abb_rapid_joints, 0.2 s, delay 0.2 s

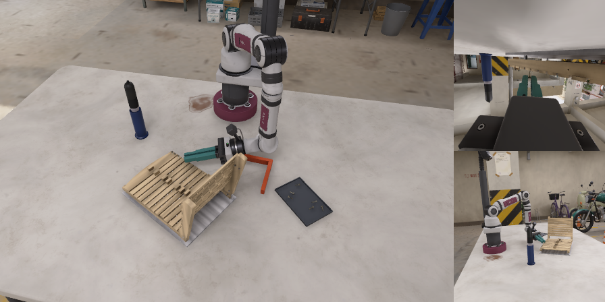R joints -28 66 113 -106 95 -26, 348 -78 58, 28 -94 -19, 96 27 4, 6. Camera 993 191 765, -69 -16 -70, -22 98 -1
MoveAbsJ [-28.3,66.4,113.2,-106.1,94.6,-26.1], vmax, fine, tool0;
g_MoveTo 6.1;

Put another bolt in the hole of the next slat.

MoveAbsJ [-28.4,67.4,112.7,-106.1,94.6,-25.6], vmax, fine, tool0;
g_MoveTo 3.7;
